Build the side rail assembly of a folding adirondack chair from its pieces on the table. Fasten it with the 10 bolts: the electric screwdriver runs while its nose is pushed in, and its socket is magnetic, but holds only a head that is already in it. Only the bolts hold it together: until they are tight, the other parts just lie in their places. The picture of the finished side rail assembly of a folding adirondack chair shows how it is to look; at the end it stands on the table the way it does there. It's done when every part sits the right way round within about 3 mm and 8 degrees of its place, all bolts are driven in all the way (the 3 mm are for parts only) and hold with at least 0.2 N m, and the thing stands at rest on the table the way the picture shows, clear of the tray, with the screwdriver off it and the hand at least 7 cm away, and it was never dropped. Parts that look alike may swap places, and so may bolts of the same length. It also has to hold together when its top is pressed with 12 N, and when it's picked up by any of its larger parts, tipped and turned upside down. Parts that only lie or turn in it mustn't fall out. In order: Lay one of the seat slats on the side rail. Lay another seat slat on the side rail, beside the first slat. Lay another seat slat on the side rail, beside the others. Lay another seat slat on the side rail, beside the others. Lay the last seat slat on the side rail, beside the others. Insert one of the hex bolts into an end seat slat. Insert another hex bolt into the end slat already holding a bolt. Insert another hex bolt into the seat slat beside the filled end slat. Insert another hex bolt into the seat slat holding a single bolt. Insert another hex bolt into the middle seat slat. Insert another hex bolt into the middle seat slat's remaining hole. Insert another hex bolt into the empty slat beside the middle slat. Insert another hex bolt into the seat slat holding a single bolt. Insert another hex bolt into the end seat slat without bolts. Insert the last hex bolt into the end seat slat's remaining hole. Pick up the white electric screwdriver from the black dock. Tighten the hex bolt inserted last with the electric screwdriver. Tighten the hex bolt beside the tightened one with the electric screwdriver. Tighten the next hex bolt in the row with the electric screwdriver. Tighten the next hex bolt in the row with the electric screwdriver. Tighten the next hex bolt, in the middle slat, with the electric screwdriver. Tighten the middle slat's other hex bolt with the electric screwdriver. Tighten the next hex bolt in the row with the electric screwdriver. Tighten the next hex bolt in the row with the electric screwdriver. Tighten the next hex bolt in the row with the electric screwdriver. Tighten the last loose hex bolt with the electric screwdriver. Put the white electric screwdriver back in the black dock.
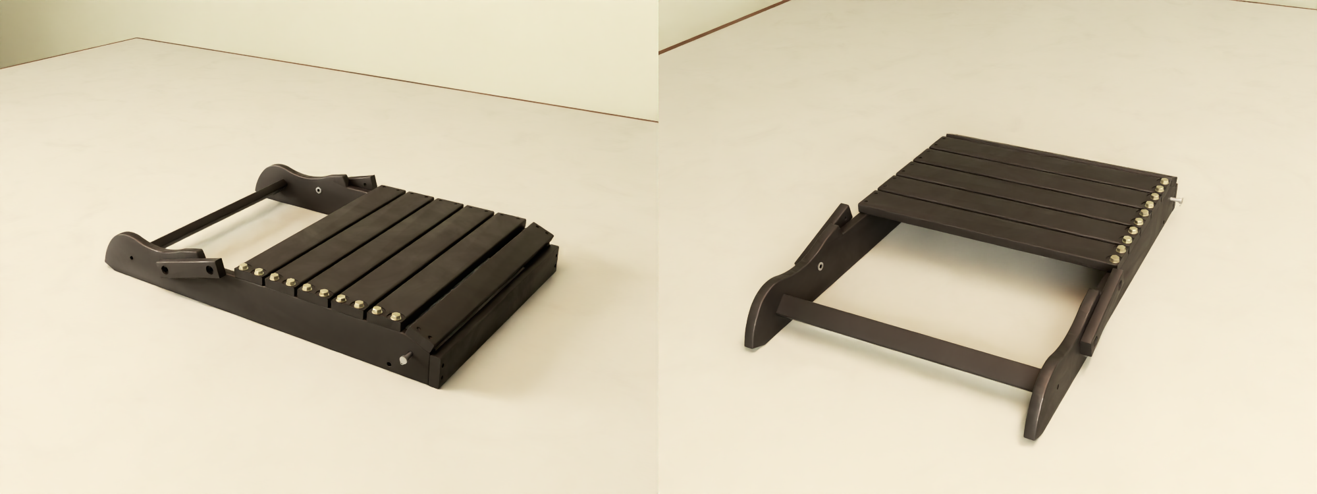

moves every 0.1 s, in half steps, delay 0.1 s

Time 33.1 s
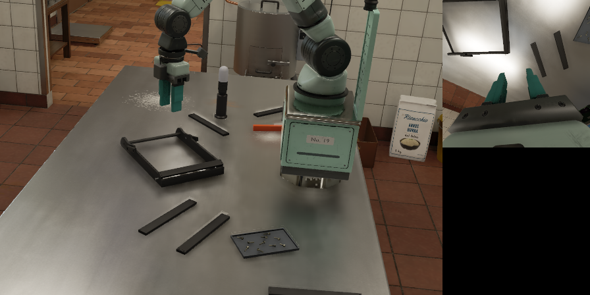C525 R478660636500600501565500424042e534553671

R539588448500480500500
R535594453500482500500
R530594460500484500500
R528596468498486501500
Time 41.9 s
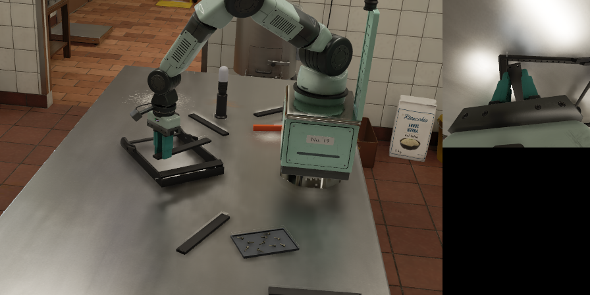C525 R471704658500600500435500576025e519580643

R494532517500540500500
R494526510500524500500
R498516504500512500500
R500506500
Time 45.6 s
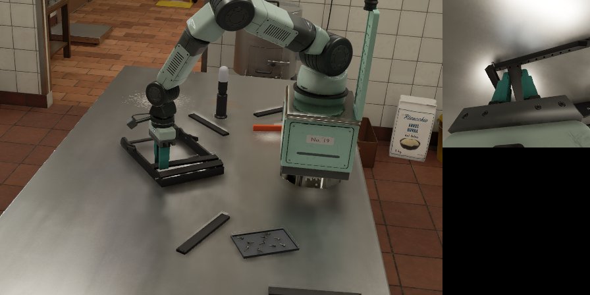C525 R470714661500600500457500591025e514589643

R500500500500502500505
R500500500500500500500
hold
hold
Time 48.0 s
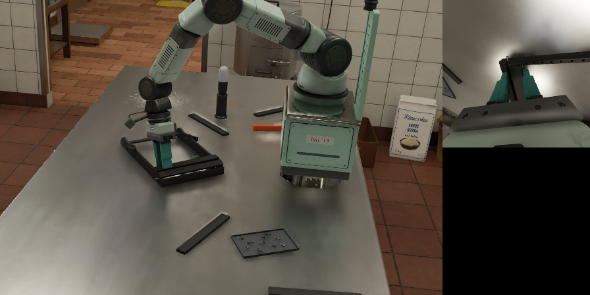C525 R473713656515596475450529582031e507589657

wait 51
R498496501
R497484499
R495472496
R497458483501496502500
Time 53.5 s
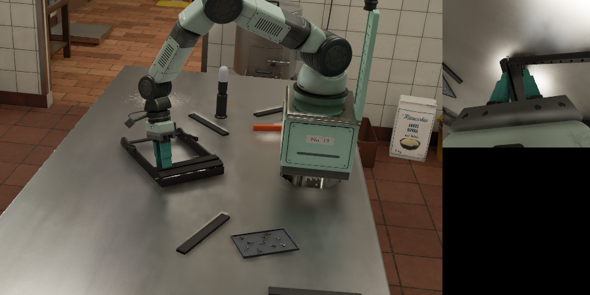C525 R473711656515596475450529582031e507588657

R500446468504494502512
R500442447506490503500
R502446426506488503500
R502460414507486505500
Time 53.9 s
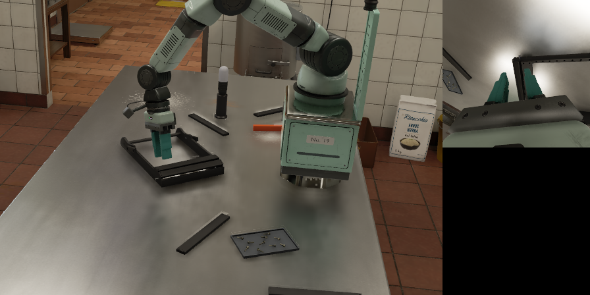C525 R472700648515597479445526580043e516580650

R503472404507486505500
R507484402507484505500
R509492403506484506500
R515498404507486508500
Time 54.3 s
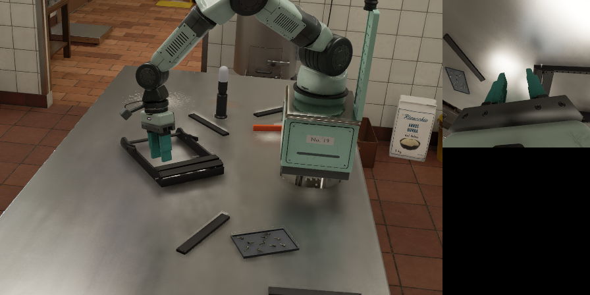C525 R473694628513598485436520575043e524579638

R522502405507486508500
R525506406506486506500
R527512402506486506500
R532516406507486508500
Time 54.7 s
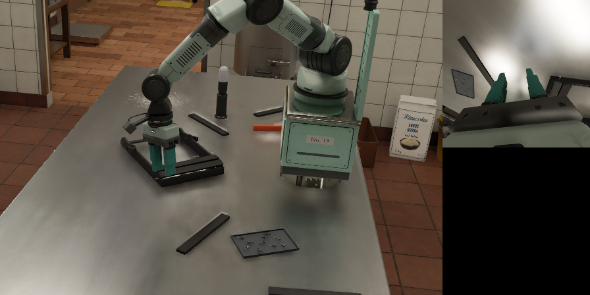C525 R477695610510599490429514569043e530582629

R537516408507486508500
R541520410504486507500
R544526411504486507500
R544538415504486507500
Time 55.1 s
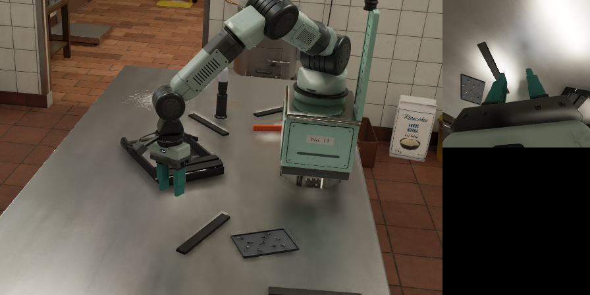C525 R485699589505600496421506561043e540590615

R542546421504488507500
R537554431503490505500
R526552449502492503500
R516542468
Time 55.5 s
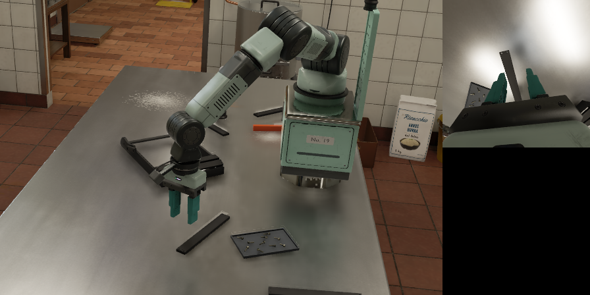C525 R492707574501600499417502555043e545598609

R511530480501498502500
R504516491
hold
R500500500
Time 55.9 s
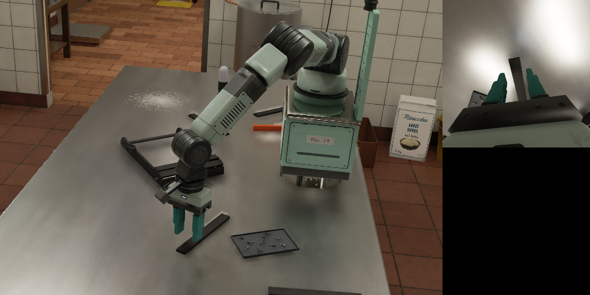C525 R495714569500600500415500553043e547605606

hold
hold
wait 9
R500502500
R500506500
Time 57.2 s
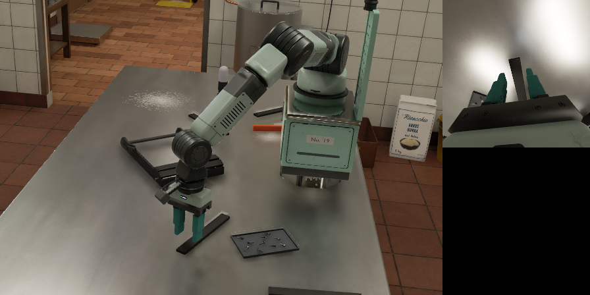C525 R495714569500600500415500553043e547605606

R500514500
R497524499
R497530499
R498530501
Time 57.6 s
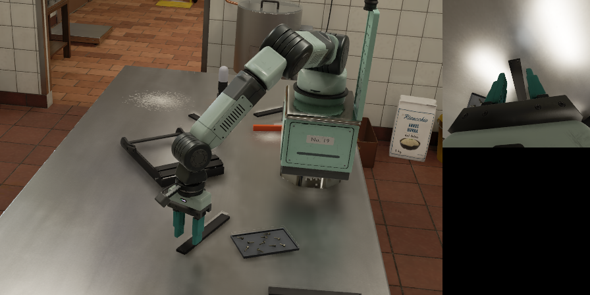C525 R495718569500600500415500553043e546608605

R500522500
R500516500
R502510499
hold
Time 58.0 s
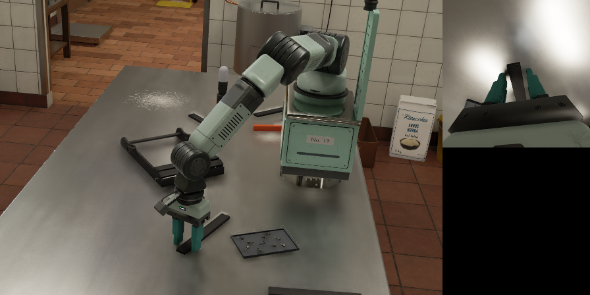C525 R494722569500600500415500553043e545611605

hold
R500498500500500500492
hold
hold
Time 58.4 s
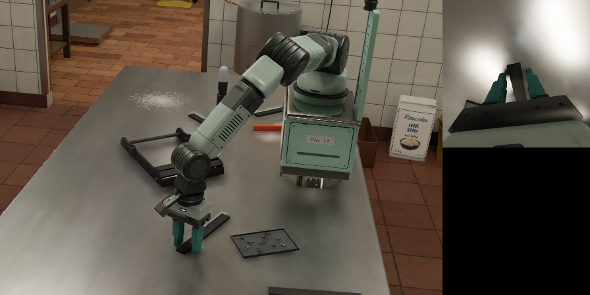C525 R495722569500600500415500553043e545611605

R500500500500500500492
hold
R500500500500500500492
hold
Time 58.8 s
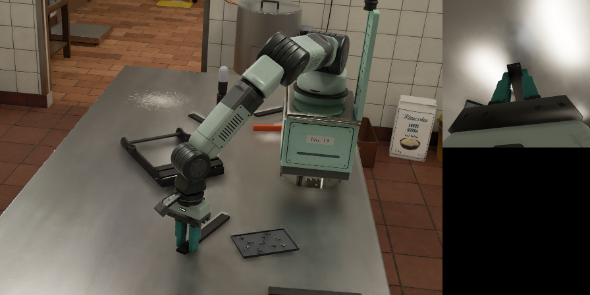C525 R495722569500600500415500553027e545611605

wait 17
R498496501
R495486503
R488468511500502500500
R483452526500504500500
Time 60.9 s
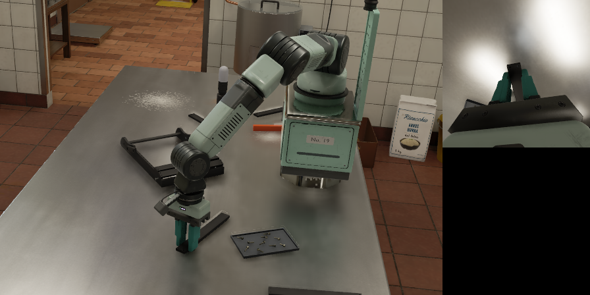C525 R494721569500600500415500553026e545610605

R472444544500508500500
R461444561500510500500
R453448575502512499500
R454458581502514499500
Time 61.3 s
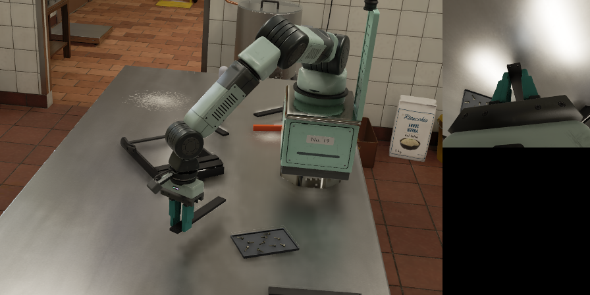C525 R489711578500600499418500557026e543600609

R455466583500514500500
R458470584500514500500
R455472587500516500500
R458478588502516499500
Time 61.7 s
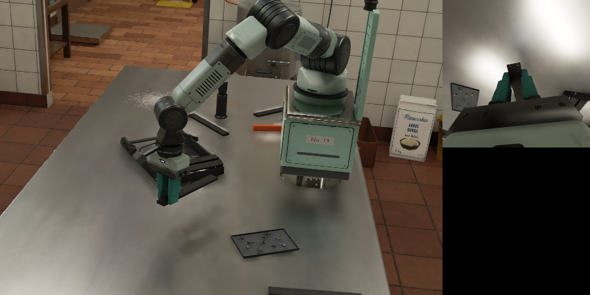C525 R479703595500600499424500565026e537591617

R461482593502516499500
R466484598500516500500e474478535
R472488596500516500500
R474492600502516499500
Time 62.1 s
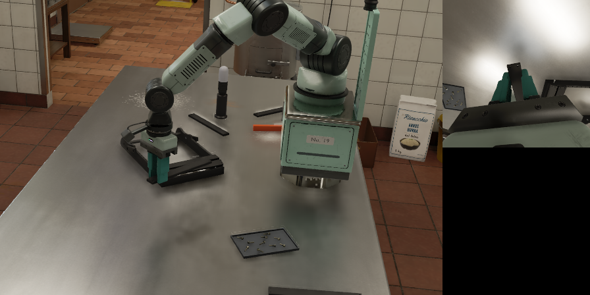C525 R472699614500600500432500574026e531586625

R477496598502516499500
R481498600500516500500
R485502603500516500500
R493508601500518500500
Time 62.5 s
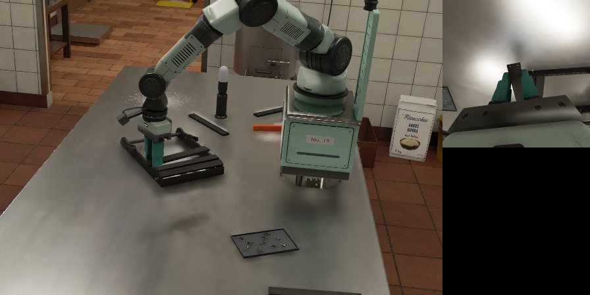C525 R466698638500600500443500582026e523582636

R498518593500516500500
R498528593500516500500
R498540586502514499500
R501548571502512499500
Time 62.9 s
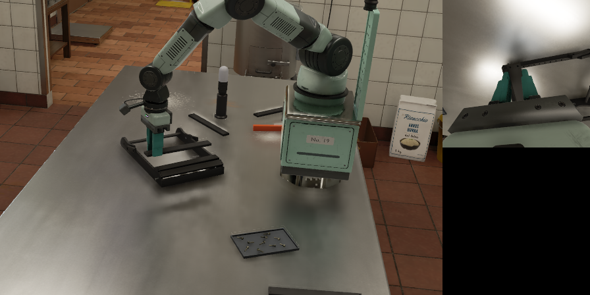C525 R466701656500600499452501587026e518581643

R503546549500508500500
R503534526
R504520511500502500500
hold
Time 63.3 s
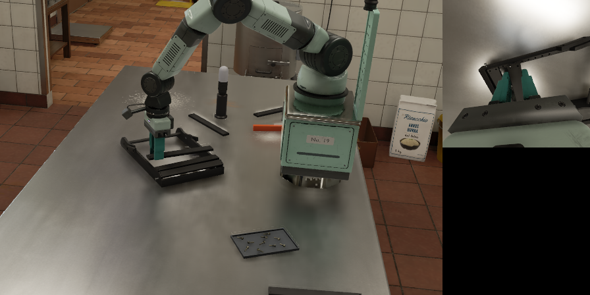C525 R466710667500600500457501590026e512586649

hold
hold
R500500500
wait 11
R500502500
R500506500
R500510500
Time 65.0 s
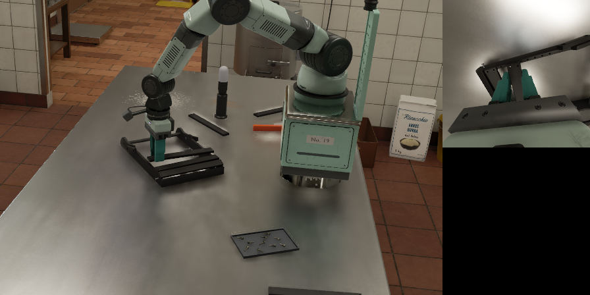C525 R467711667500600500458501591026e511587649

R502512499
R500510500
R500508500
R500506500
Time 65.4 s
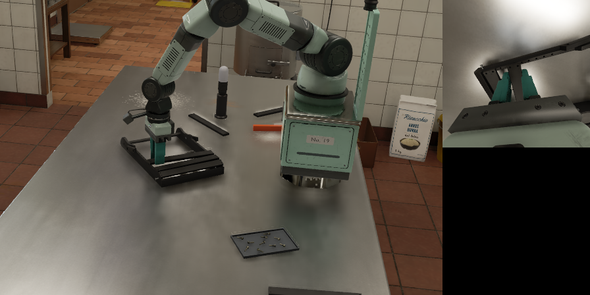C525 R467714667500600500458501591026e510588650

R502504499
hold
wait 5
R500502500500500500514
R500502500500500500505
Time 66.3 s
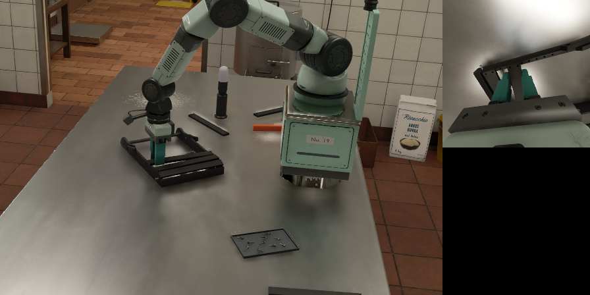C525 R467714667500600500458500591026e510589650

hold
hold
hold
hold
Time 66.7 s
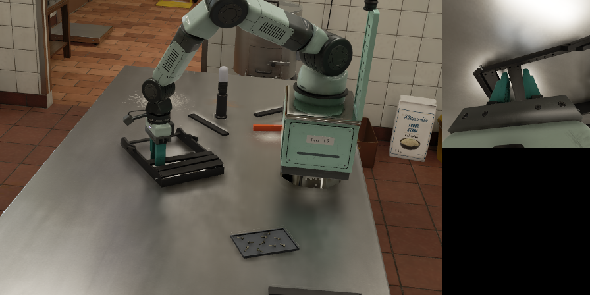C525 R467714667500600500458500591031e510589649

R500500500498500501492
R500498500495500498500
R500498500488500495492
R501496497482500492500
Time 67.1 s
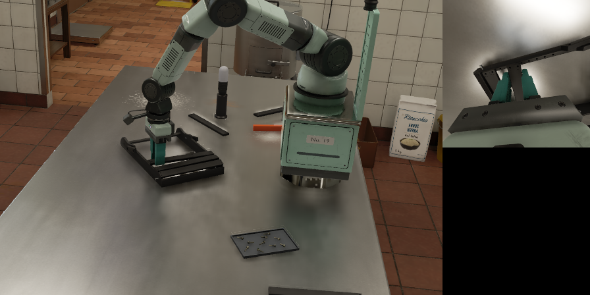C525 R467714667502600496458505590026e509588652

R499494498478498489505
R501494497474498487500
R501496497477498488500
R502498496481496490500
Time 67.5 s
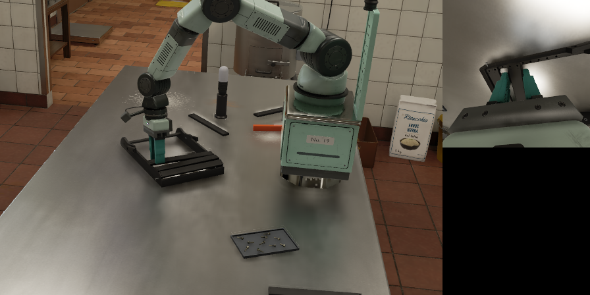C525 R467713666510597480458523588031e505589663

R503498494487494494500
R506498494494494497500
R507498489497492499500
R507500489499492498500
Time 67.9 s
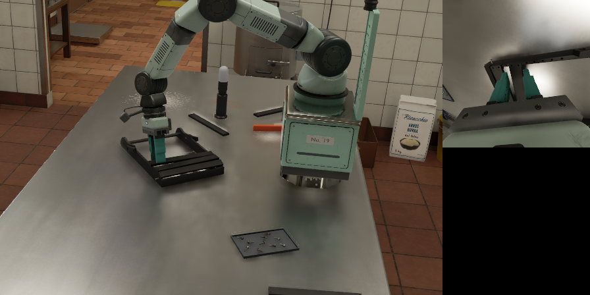C525 R468713665513596474455529584031e504590665

R506500490500494500500
R503502494500494500500
R502502495
R502500496500496500500
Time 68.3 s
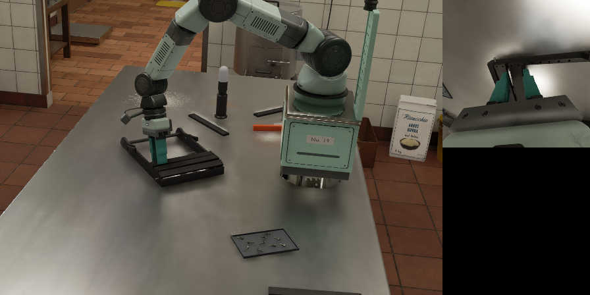C525 R469713663515596475451530582031e504589665

R501500497
hold
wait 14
R502498499
hold
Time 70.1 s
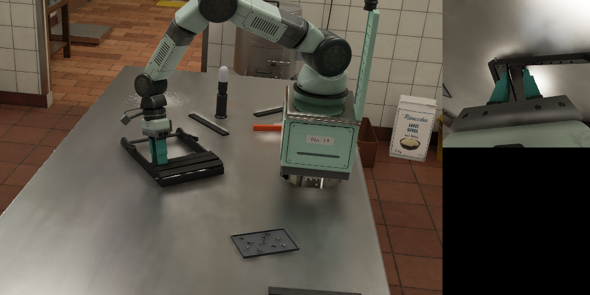C525 R469713663515596475450529581031e504590664

hold
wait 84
R500498500
R498494501
R498482505500502500500
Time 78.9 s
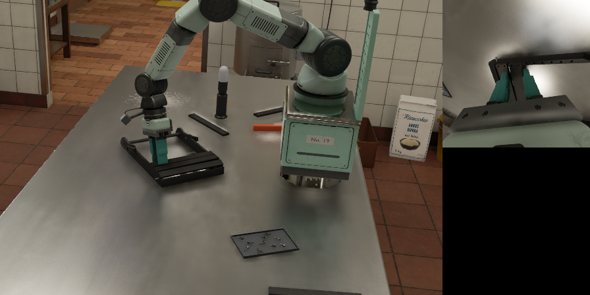C525 R469712663515596475450529581031e504589664

R496468514500504500500
R492454527503510501500
R485446543503516501512
R480448562504524502500
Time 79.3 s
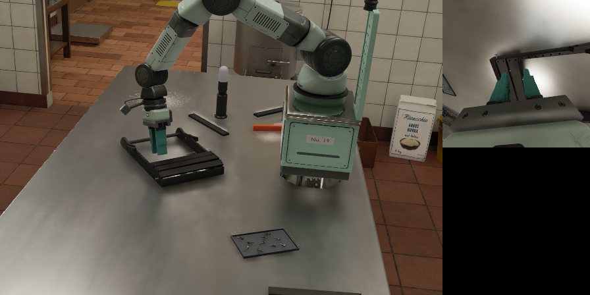C525 R468705667513596475454528584031e506585665

R481456580505530502500
R485464596508534502500
R489470603508536502500
R495478604508538502500
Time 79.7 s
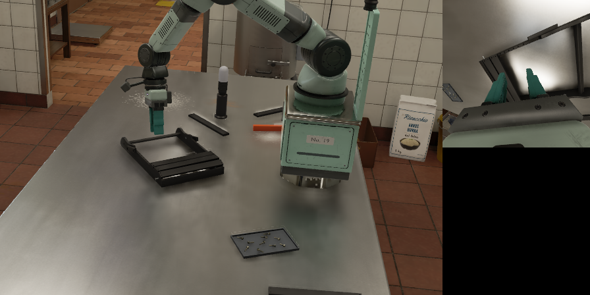C525 R465696684506597477474524593043e509579671

R498486602507536501500
R504494604507536501500
R507500606507538501500
R509504605509536500500
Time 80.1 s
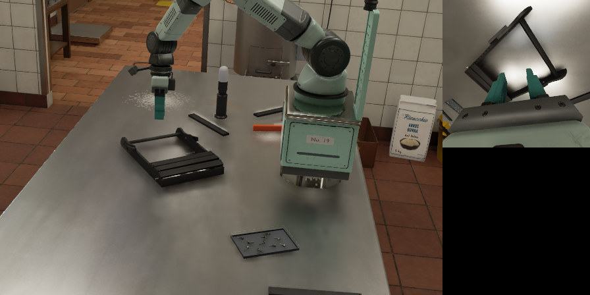C525 R465693706500598481499519598043e509577680

R510504607509536500500
R515504608508536498500
R521506606506536499500
R526510607508536498500
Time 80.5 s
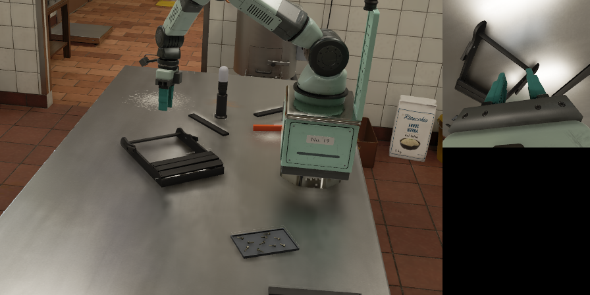C525 R468695731497599488529513595043e506581691

R528512602508536498500
R535516602508536498500
R537518598507536496500
R543526595507534496500e488536544
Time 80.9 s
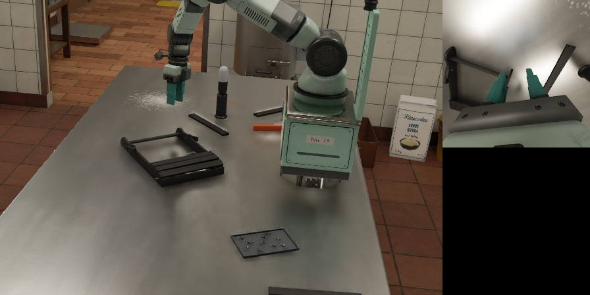C525 R474697750496600493550508586043e505584698

R547534591507534496500
R552542588507534496500
R553544581504532495500
R544546562503524498500
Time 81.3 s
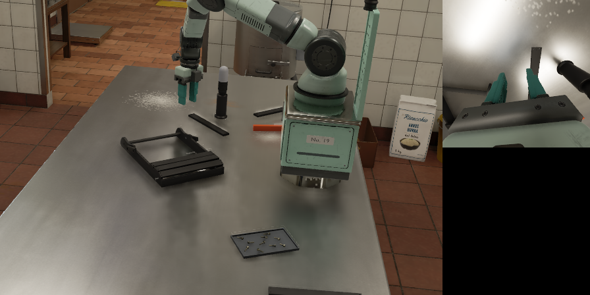C525 R484705768498600498570503572043e503592708

R537548548503520498500
R524542530503512498500
R514530517502506499500
R506516506500502500500
